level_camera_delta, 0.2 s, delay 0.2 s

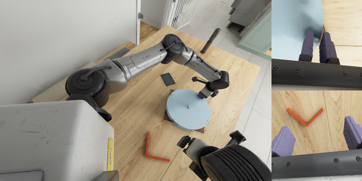R 199 407 -12, 12 98 12, 70 0 -71, 94. L 440 617 316, 0 100 0, 78 0 63, 15. Base. Camera 681, 0 87 50, 100 0 0

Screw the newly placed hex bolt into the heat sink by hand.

R500500500 L500500500500500500485 B500500500
